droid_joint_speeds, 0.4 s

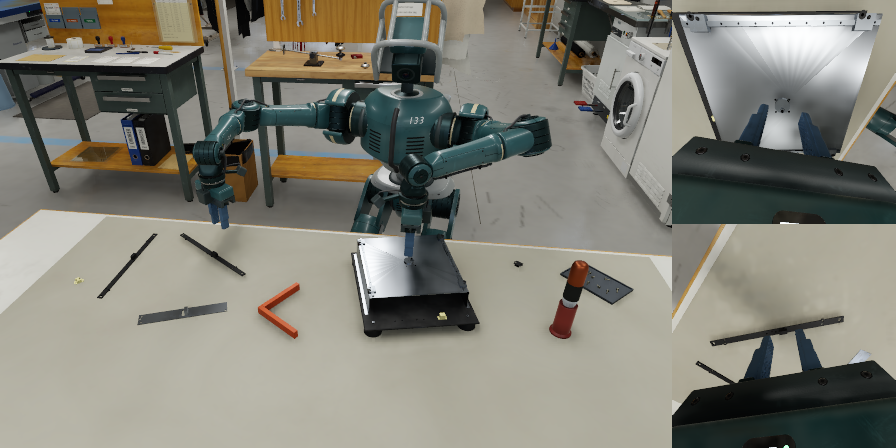R joints 103 46 -103 66 -80 91 -144, 561 -363 115, -1 0 -100, 29 96 0, 32. L joints 116 34 -114 92 -68 80 -23, 492 162 131, 0 -1 -100, -97 -26 0, 44. Torso joints 255. Base. Camera 1473 412 822, -77 -35 -53, -41 91 -2

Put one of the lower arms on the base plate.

[-0.26, -0.11, -0.01, -0.30, -0.05, -0.23, -0.14, 0.71, 0.00, 0.00, 0.00, 0.00, 0.00, 0.00, 0.00, 0.60, 0.000, 0.000, 0.000, 0.000]
